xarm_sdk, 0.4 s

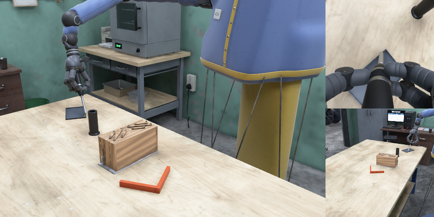R 701 -389 112, -3 46 -89, 77 58 27, 16, tips 0 -24 159, 15 15 158, -15 14 160. Base. Camera 939 1100 593, -39 -85 -37, -91 41 0
arm.set_servo_cartesian([700.8, -388.6, 111.9, 163.4, -21.8, 133.1])
arm.set_gripper_position(87)
arm.move_thumb(0.0, -23.8, 159.2)
arm.move_index(15.2, 15.1, 158.4)
arm.move_middle(-15.2, 13.5, 159.8)
base.move(0.0, 0.0, 0.0)

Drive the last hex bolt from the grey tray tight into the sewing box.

arm.set_servo_cartesian([702.7, -401.5, 105.2, 168.2, -32.2, 117.6])
arm.set_gripper_position(2)
arm.move_thumb(0.0, -12.6, 153.9)
arm.move_index(15.2, 3.1, 150.4)
arm.move_middle(-15.2, 6.4, 157.3)
